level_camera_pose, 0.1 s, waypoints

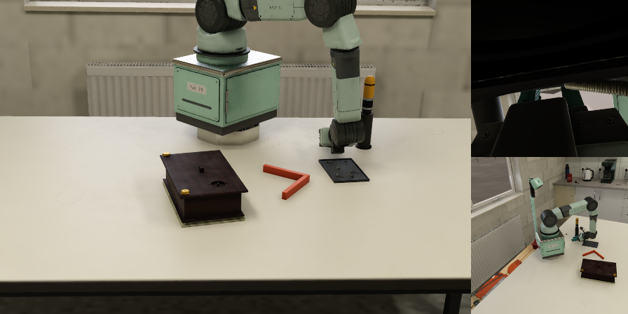R 291 692 1843, -6 47 88, -100 0 -6, 32. Camera 710, 1 38 93, 100 -2 0
R573673711494547588400500494032

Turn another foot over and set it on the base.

R573673711494547588400500494031
